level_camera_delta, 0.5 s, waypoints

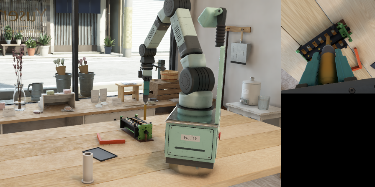R 42 371 1913, 0 100 0, 5 0 -100, 30. Camera 623, 1 20 98, 100 -3 0

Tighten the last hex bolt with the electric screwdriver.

R506500481500500500490
